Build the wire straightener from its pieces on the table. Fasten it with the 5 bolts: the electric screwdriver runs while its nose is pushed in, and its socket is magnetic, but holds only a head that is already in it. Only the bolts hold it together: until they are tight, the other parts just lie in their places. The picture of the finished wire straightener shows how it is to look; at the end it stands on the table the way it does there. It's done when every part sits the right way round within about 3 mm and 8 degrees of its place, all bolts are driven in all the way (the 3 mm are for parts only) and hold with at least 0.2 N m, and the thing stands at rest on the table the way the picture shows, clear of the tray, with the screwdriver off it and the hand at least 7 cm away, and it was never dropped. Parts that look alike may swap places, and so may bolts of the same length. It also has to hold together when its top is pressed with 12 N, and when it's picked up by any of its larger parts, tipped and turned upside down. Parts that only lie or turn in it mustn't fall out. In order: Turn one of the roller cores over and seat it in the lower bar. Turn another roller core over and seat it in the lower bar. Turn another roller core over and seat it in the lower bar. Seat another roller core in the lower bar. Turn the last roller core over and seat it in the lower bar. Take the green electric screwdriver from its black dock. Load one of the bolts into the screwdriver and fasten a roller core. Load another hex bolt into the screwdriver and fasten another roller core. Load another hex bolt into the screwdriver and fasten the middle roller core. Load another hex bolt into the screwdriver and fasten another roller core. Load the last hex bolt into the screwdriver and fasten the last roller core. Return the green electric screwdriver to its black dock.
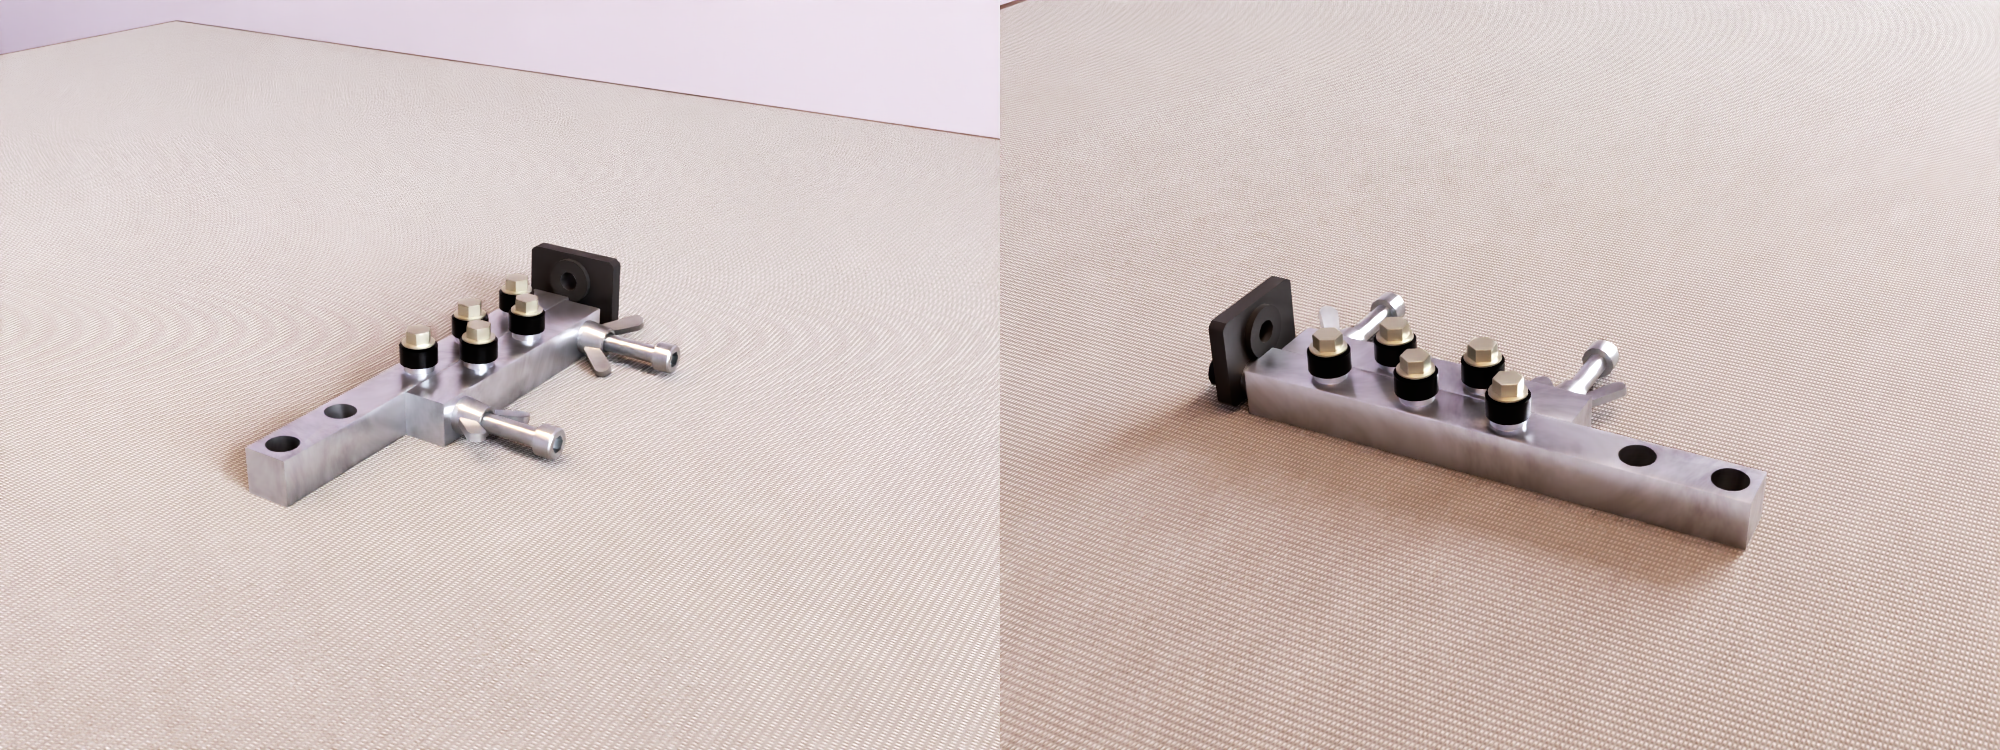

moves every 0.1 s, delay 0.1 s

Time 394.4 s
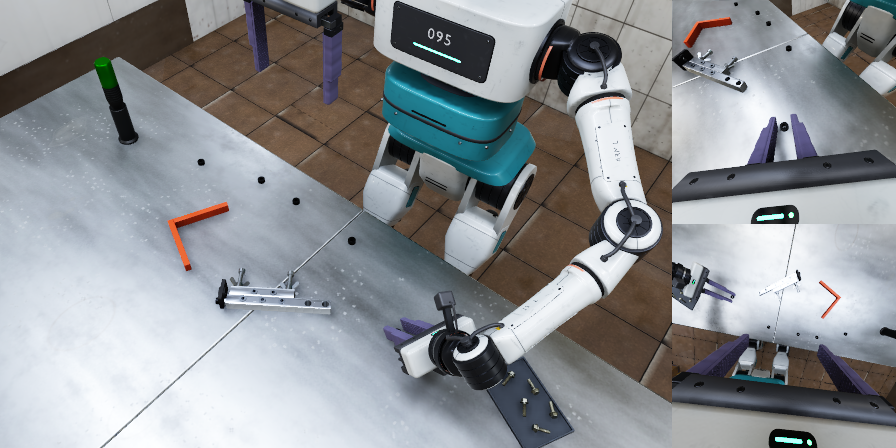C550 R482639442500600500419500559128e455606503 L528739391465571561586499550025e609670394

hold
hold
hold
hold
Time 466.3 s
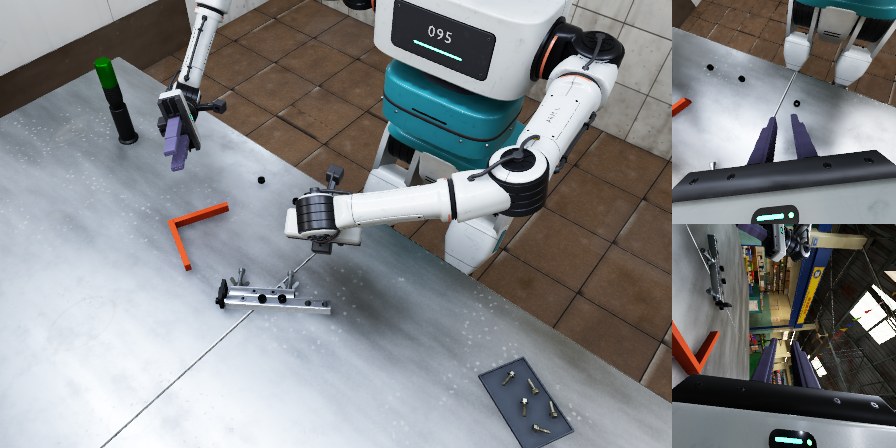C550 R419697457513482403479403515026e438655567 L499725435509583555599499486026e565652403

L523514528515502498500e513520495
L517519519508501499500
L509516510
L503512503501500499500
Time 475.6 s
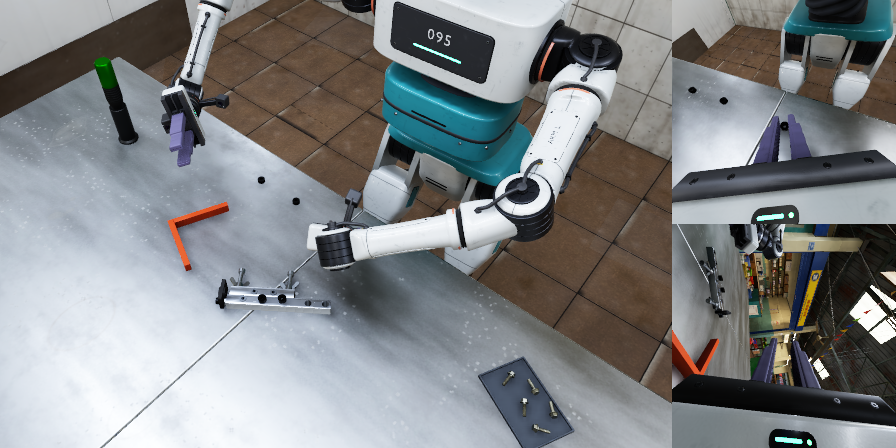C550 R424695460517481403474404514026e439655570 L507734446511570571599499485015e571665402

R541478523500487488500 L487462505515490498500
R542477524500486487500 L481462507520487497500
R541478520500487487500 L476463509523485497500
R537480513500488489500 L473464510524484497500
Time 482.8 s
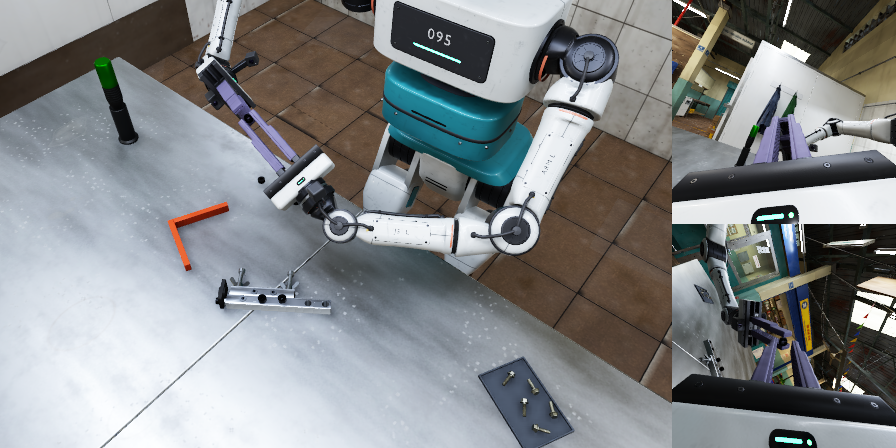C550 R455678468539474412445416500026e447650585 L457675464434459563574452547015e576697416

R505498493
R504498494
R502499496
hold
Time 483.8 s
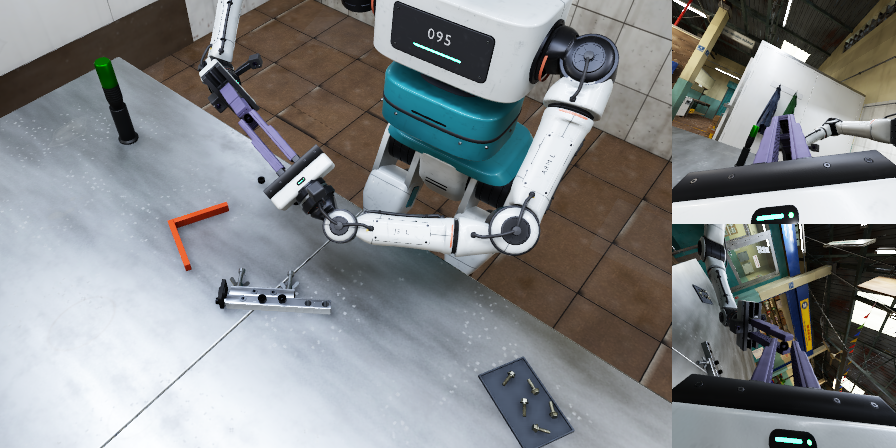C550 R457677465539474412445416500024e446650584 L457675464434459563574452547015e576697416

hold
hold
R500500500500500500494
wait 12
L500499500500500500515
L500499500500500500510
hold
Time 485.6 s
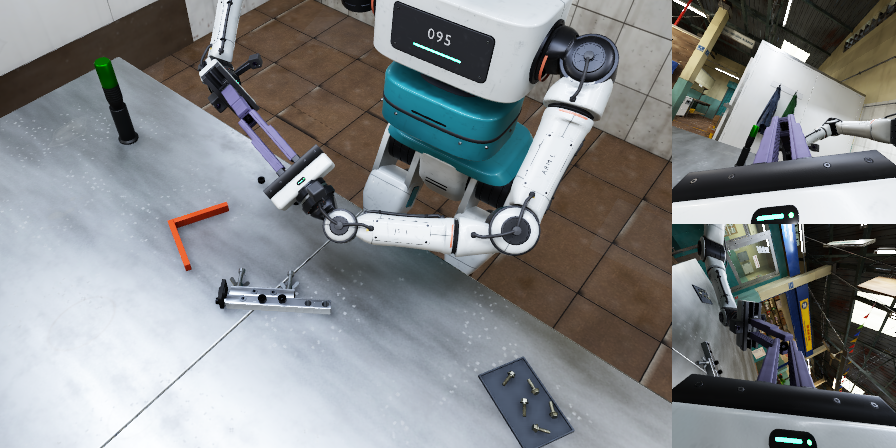C550 R457677465539474412445416500016e446650584 L457675464434459563574452547015e576697416

hold
hold
hold
L500501500
R498501504 L503503497
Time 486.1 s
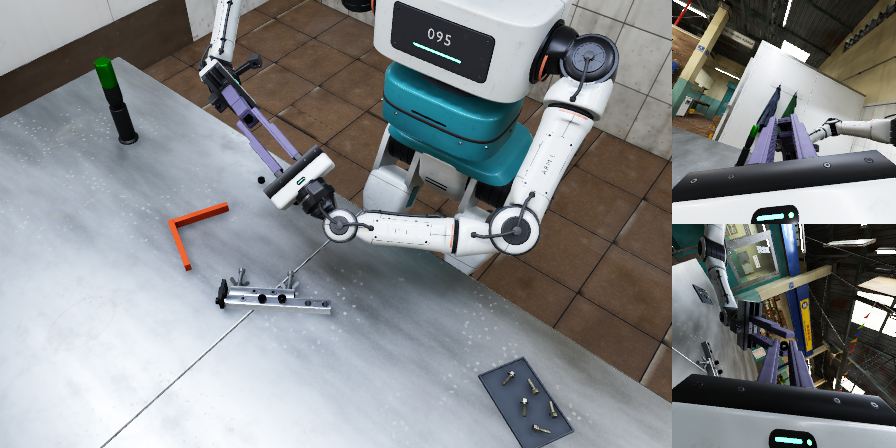C550 R457677465539474412445416500016e446650584 L457675464434459563574452547025e576696416

R496503508 L507505493
R496507502500499501500 L515507486
R498511491501498504500 L522509481
R502515481503494509500 L528509476
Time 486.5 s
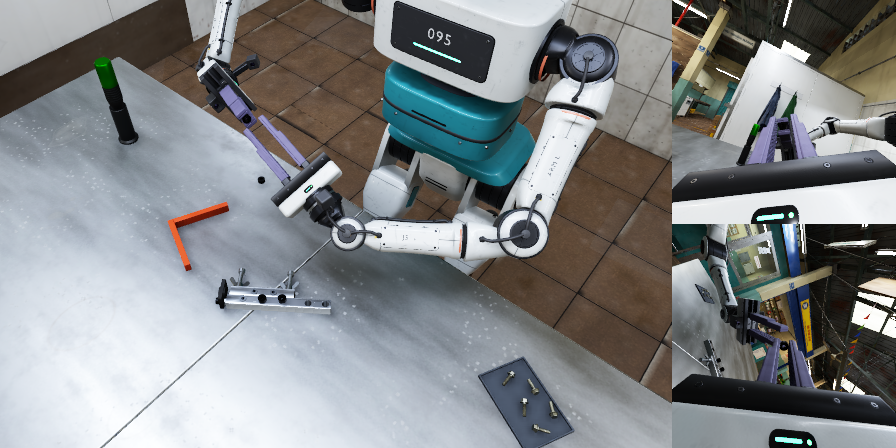C550 R456679466540475412446416500016e446650584 L461677460434459563574452547025e580697415

R504517476506491515500 L534506473500500500500e533497484
R504518473508489519500e485500474 L538504470
R504518473508487523500 L542503469
R503519474509486525500 L542504468
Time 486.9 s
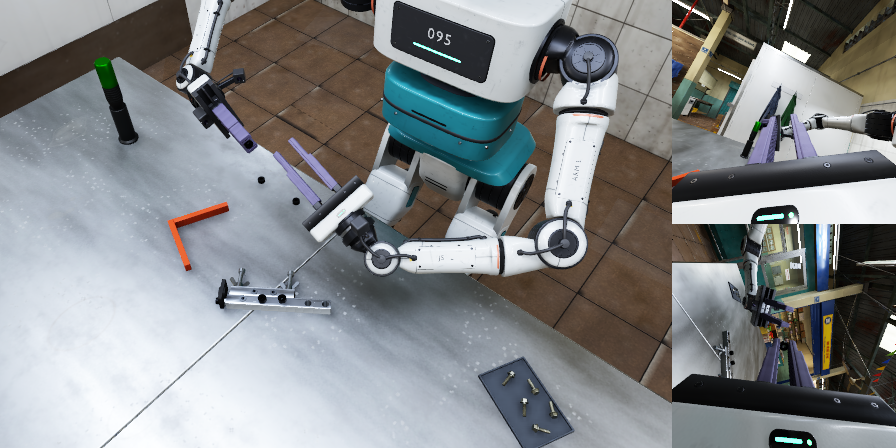C550 R458686456557494418469406486016e440652574 L477680447433460562573451547025e594696409

R502520474509486524500e486491464 L541506467
R502520474509487524500 L536504470
R503520475509486525500 L531504475
R502520476509486525500e493481454 L523504481
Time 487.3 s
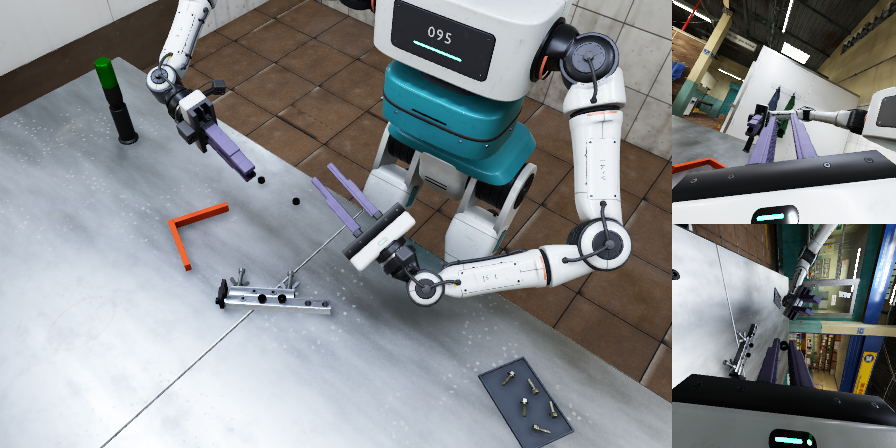C550 R459694445569523431505404472016e434648557 L492681435433460562573451547025e610693405

R500520475509486525500 L516503487e511498496
R499519475509486525500 L508501493
R499519476509486525500 L503499498
R498520476509487525500
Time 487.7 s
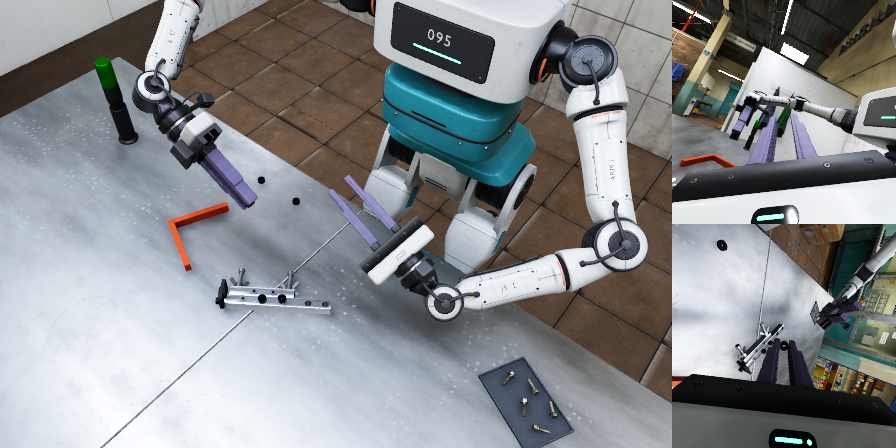C550 R459704433565561455551421466016e433639535 L500683429433459563574452547025e616691404

R497520474508487524500
R496519474508486524500
R496518475509486525500e523492446
R495517475509486525500
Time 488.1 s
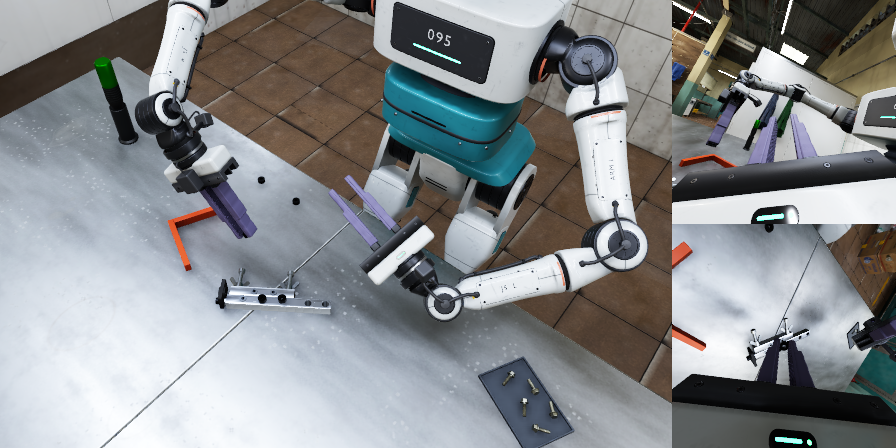C550 R457712422545586477582450472016e439632511 L500683429434459563574452547025e616692404

R495518475508486525500
R495519476508486523500e533506454
R496520478507488521500
R497524481505491516500e527522468
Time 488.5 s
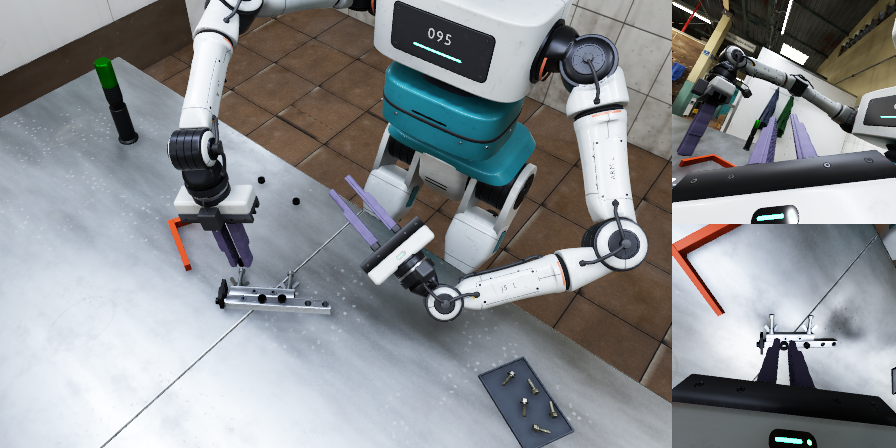C550 R455720411514599495598485488016e453632489 L500683429434459562574452547025e616691404

R498527484503494511500
R499524490501497505500
R499517495500499502500
R500510499
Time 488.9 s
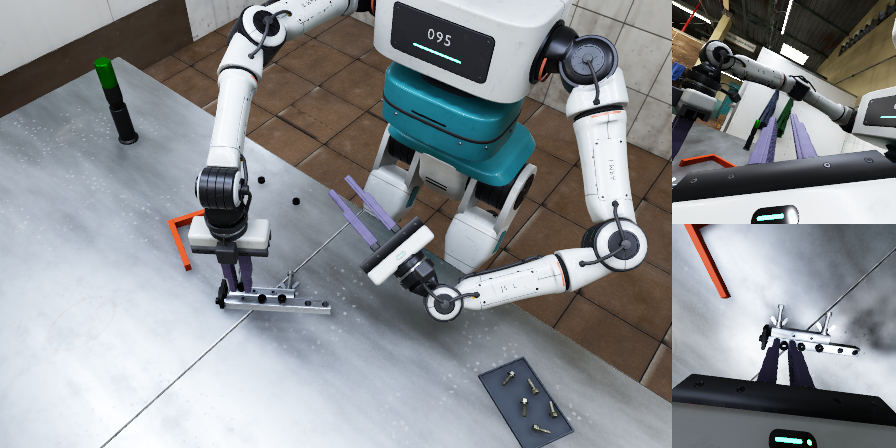C550 R455730405500600500600500495016e463641477 L500683429434459563574452547025e616691404

hold
R500501500
hold
hold
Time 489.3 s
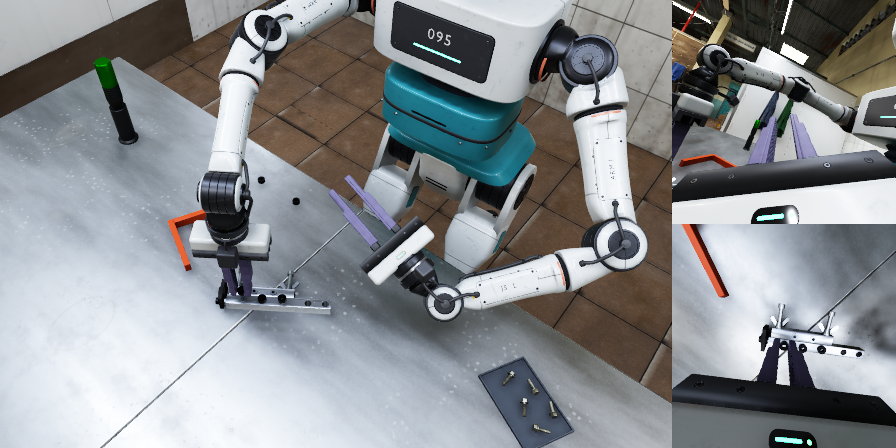C550 R455732405500600500600500495016e464643477 L500683429434459563574452547025e616691404

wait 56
R500501499
R501504498
R502506498
R501507499
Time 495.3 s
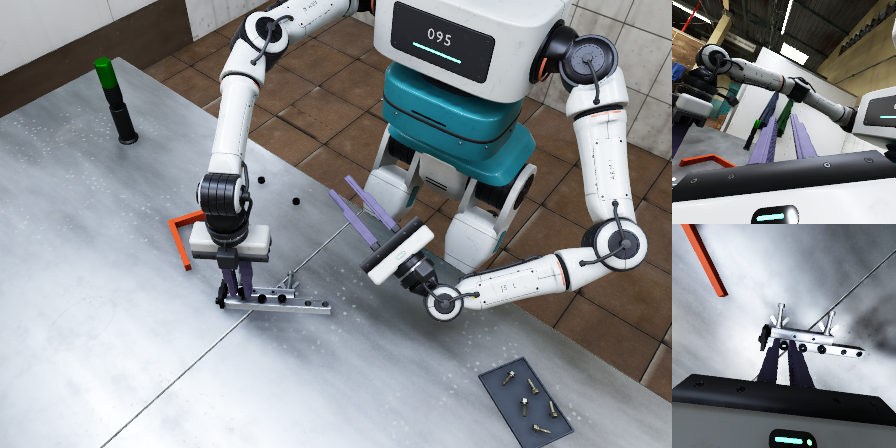C550 R455732405500600500600500495016e464644476 L500683429434459563574452547025e616691404

R499506500
R499506500
R500504499
R501502499500500500515
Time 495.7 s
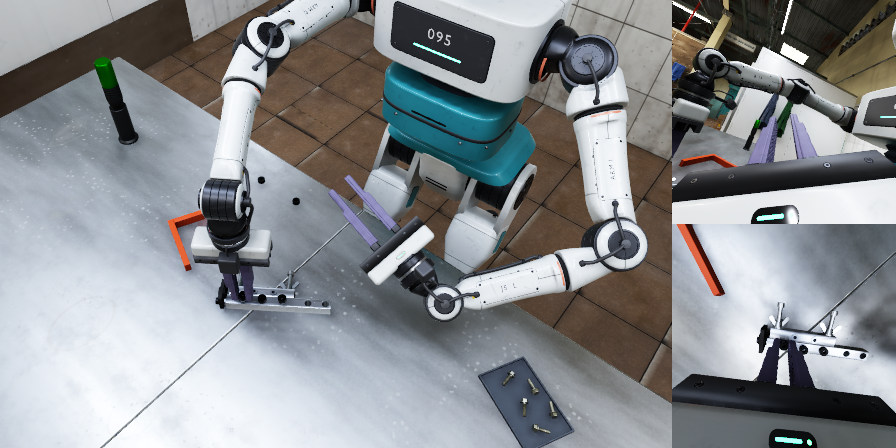C550 R455735405500600500600500495016e465646476 L500683429434459563574452547025e616691404

R501501500500500500510
hold
hold
hold
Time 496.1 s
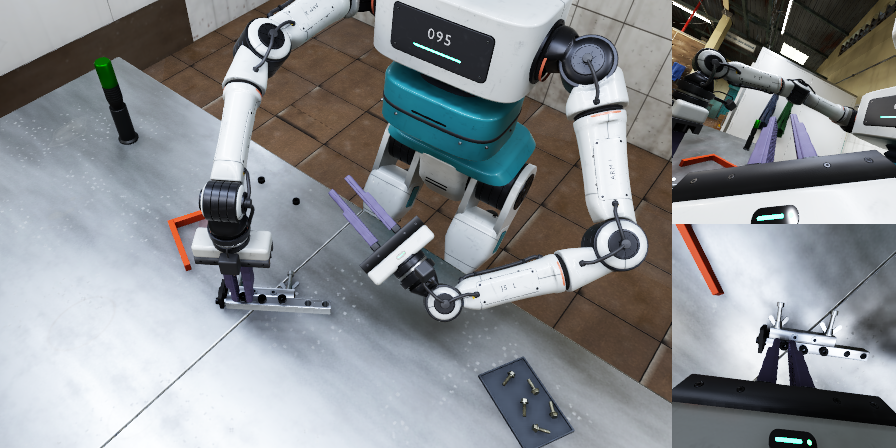C550 R455735404500600500600500495024e465646475 L500683429434459563574452547025e616691404

hold
hold
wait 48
R500498500
R500492500
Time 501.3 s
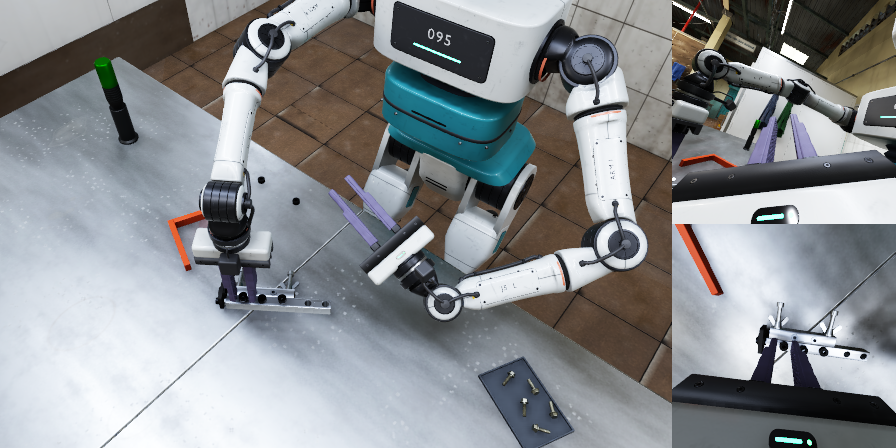C550 R455736404500600500600500495026e465646476 L500683429434459563574452547025e616691404

R501485504
R504480515
R507481528
R511488541
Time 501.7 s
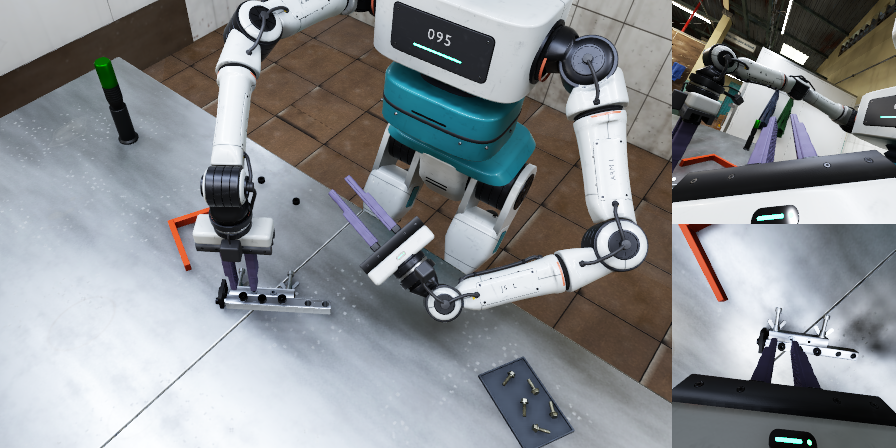C550 R456729409500600500600500495026e461640479 L500683429434459563574452547025e616691404

R515495549e470477539
R517498551
R517499550
R516499550e480492536
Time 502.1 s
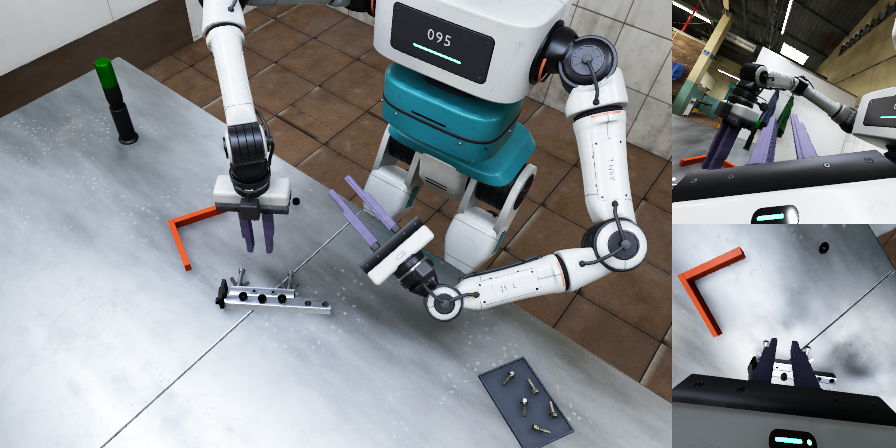C550 R463726430500600499600500495026e449628495 L500683429434459563574452547025e616692404

R515500550
R515500550
R516502551e484504536
R515505551
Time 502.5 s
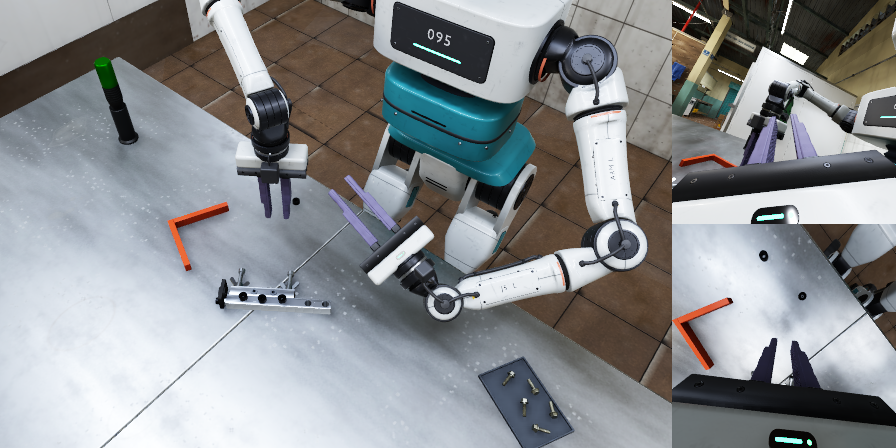C550 R470726452500600499600500495026e442624510 L500683429434459563574452547025e616691404

R514511547e486516533
R512517537
R508520525e493518513
R504518514e494519507
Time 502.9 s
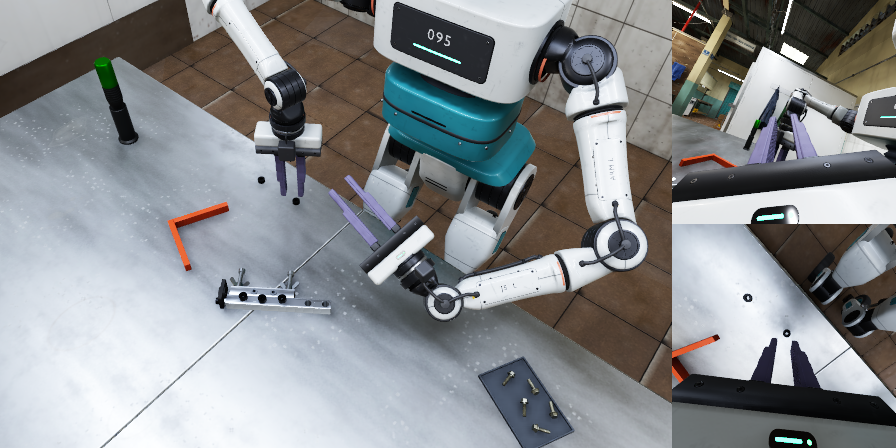C550 R475732470500600499600500495026e436630524 L500683429434459563574452547025e616692404

R502514507
R500507502500500500500e498509502
hold
hold
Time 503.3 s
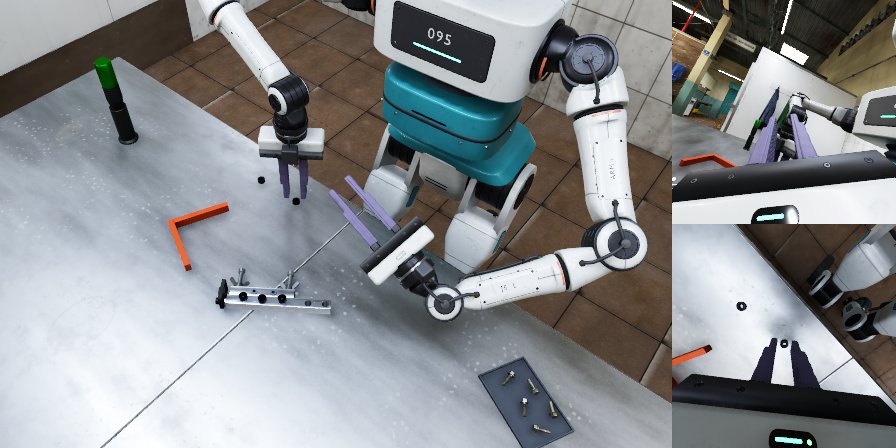C550 R476736473500600500600500495026e434637526 L500683429434459563574452547025e616691404

hold
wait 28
R500501500
R501505501
R502509503
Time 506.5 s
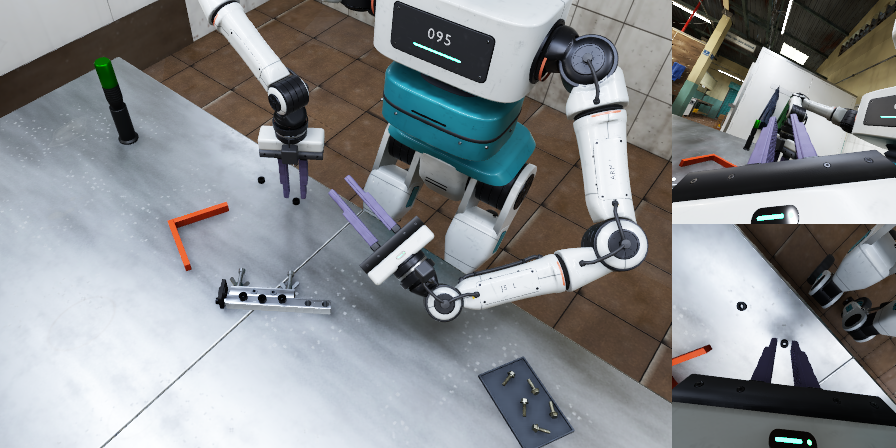C550 R476736473500600500600500495026e434637526 L500683429434459563574452547025e616691404

R502511503
R501511502
R500507500
hold
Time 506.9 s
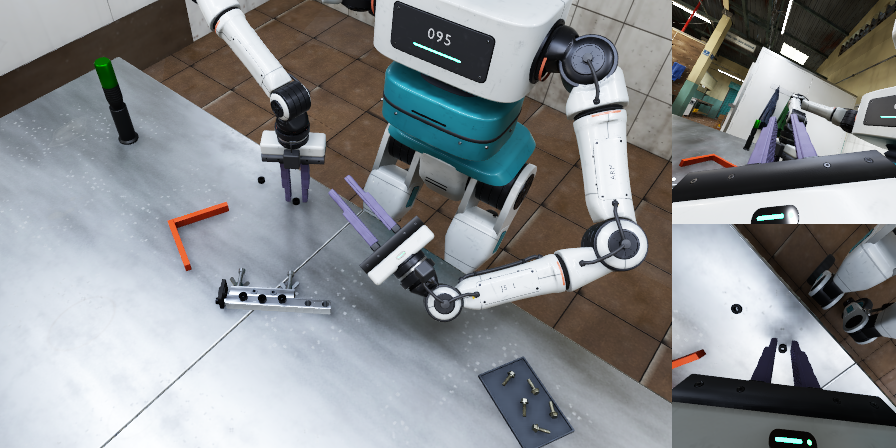C550 R477741474500600500600500495026e434639525 L500683429434459563574452547025e616691404

hold
R500499500500500500486
hold
R500500500
hold
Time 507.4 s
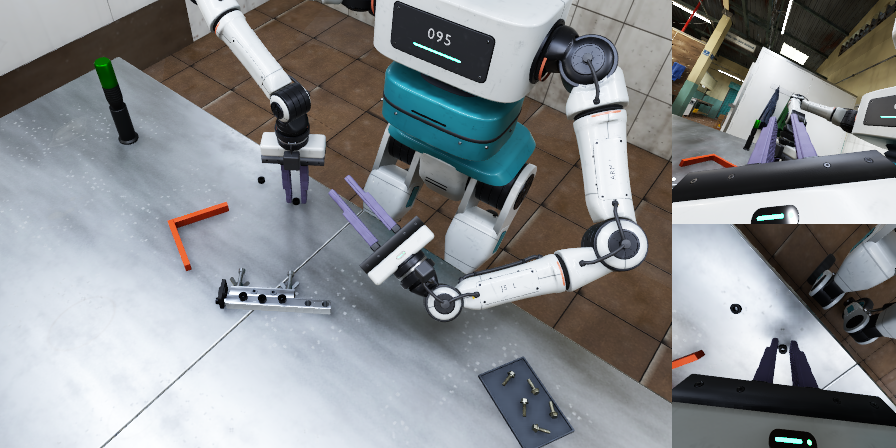C550 R476741474500600500600500495016e434640525 L500683429434459563574452547025e616691404

hold
hold
R500500500500500500494
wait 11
R500494500
R500486500
R500473498
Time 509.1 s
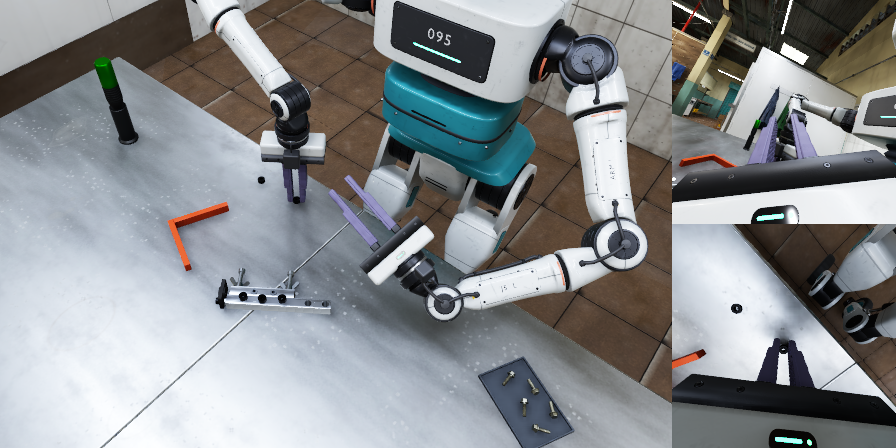C550 R477739474500600500600500495015e434639525 L500683429434459563574452547025e616691404

R499461495
R499455487e504476501
R498456478
R496465466
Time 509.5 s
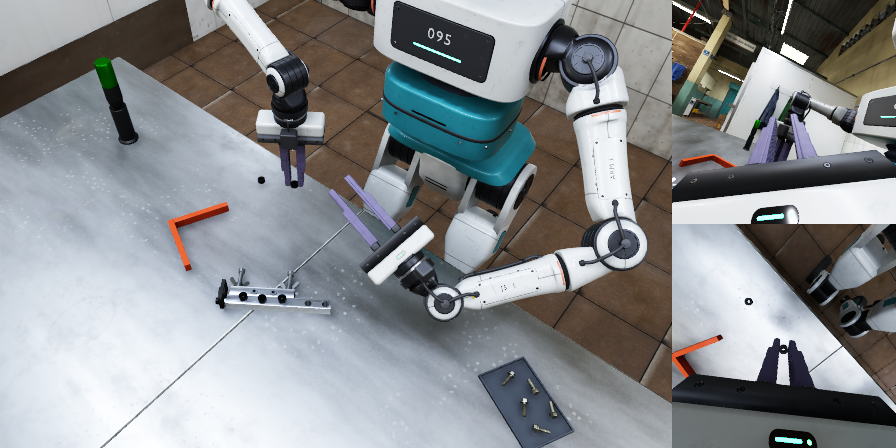C550 R476725471500600499600500495015e434632528 L500683429434459563574452547025e616691404

R495477456
R493489450
R492497447e513499461
R492500447
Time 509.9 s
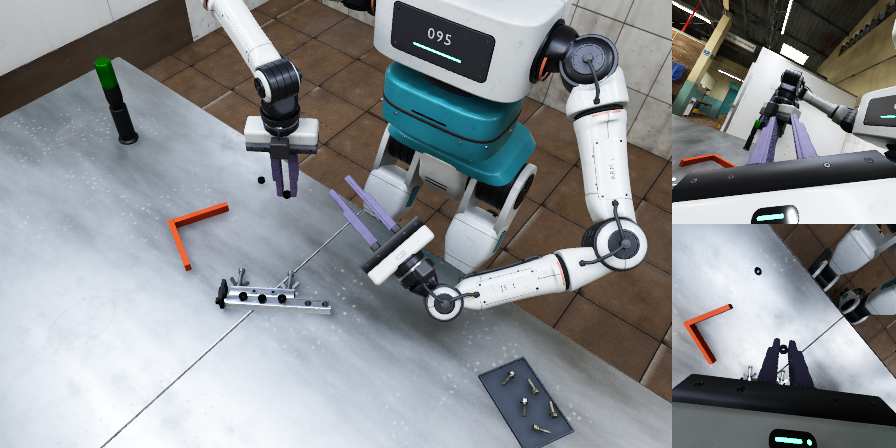C550 R474713450501600501600499495015e439627516 L500683429434459563574452547025e616691404

R493500448
R493502448
R492506449
R493515455
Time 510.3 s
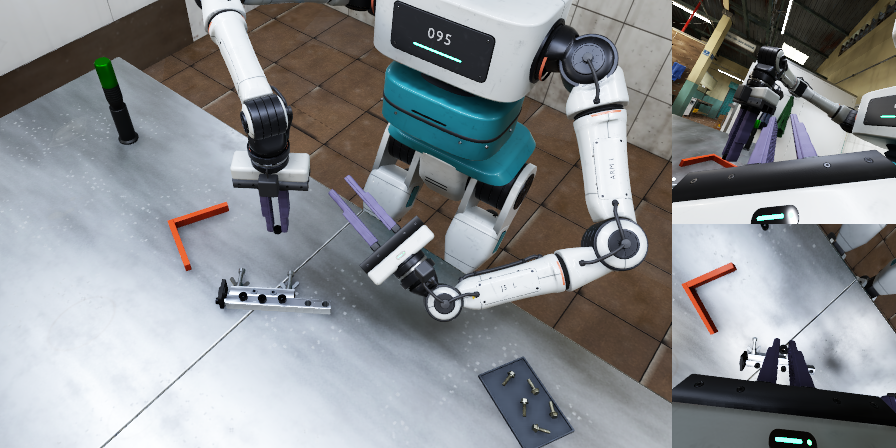C550 R471714427501600501600499495015e446629498 L500683429434459563574452547025e616691404

R495524463
R496531473
R496534483
R497529491
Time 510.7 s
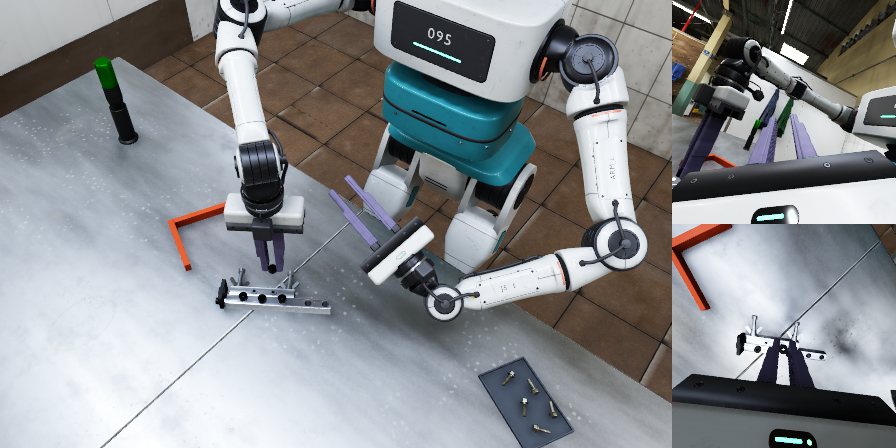C550 R470722413501600501600499495015e455638485 L500683429434459562574452547025e616691404

R499521496
R500511499 L500500500
hold
R499501501
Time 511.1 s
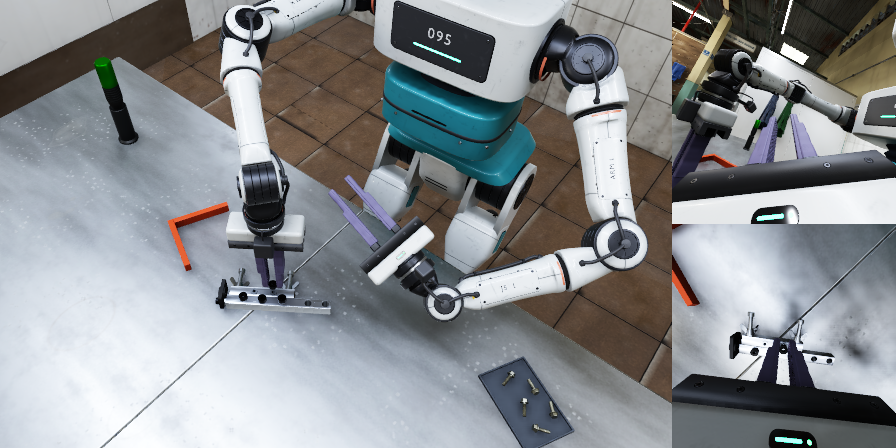C550 R469732411500600500600500495015e457644482 L500683429434459563574452547025e616691404

hold
hold
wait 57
R501502499
R501505498
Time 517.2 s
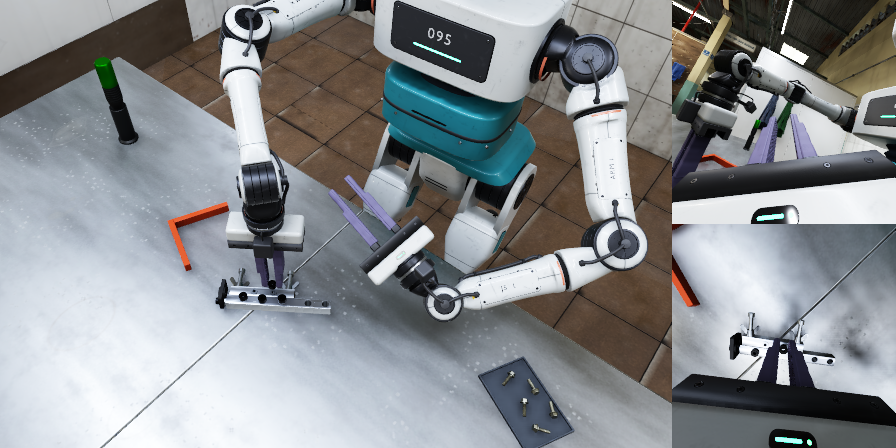C550 R469732411500600500600500495015e457644482 L500683429434459563574452547025e616691404

R501506498
R500506499
R500506499
R500506500
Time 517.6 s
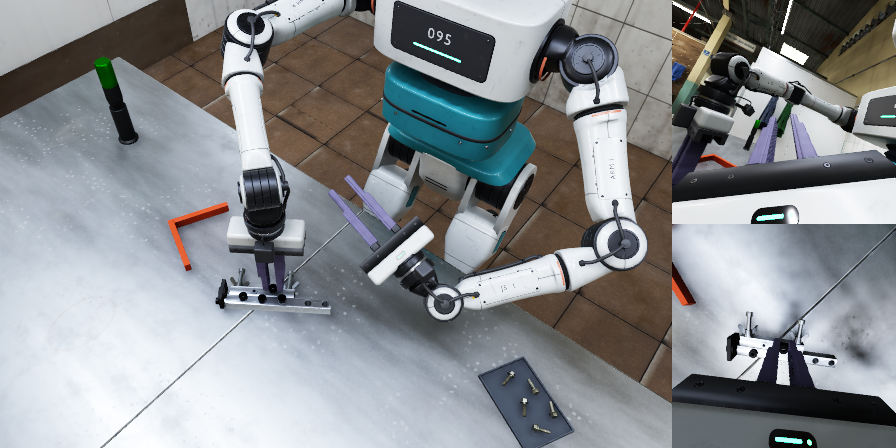C550 R469735410500600500600500495015e458646481 L500683429434459563574452547025e616691404

hold
R501501500500500500515
R501501500500500500511
hold
hold
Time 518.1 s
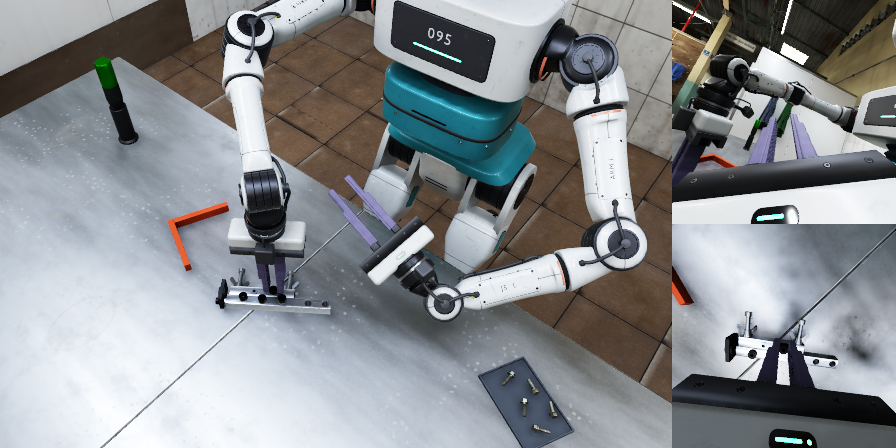C550 R469736410500600499600500495015e458646481 L500683429434459563574452547025e615691404

hold
hold
hold
hold
hold
